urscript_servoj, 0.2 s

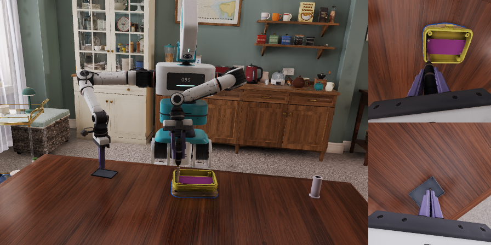R joints 91 84 -123 113 -104 60 94, 330 -421 44, 1 0 -100, -87 -49 -1, 3. L joints 103 1 -112 89 -96 71 -80, 495 -33 181, 33 6 -94, -18 98 0, 30. Torso joints 400. Base. Camera 1744 -78 718, -96 5 -29, 4 100 4
servoj([1.5813, 1.4630, -2.1425, 1.9755, -1.8135, 1.0520, 1.6380]) # right
rq_move(250) # right
servoj([1.8049, 0.0136, -1.9609, 1.5466, -1.6726, 1.2400, -1.4034]) # left
rq_move(196) # left
set_torso([0.400])
set_base([0.000, 0.000, 0.0000])

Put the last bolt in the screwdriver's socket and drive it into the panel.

servoj([1.6284, 1.5156, -2.0811, 2.0067, -1.7066, 1.1285, 1.4469]) # right
rq_move(254) # right
servoj([1.7964, 0.0120, -1.9683, 1.5482, -1.6833, 1.2318, -1.3966]) # left
rq_move(255) # left
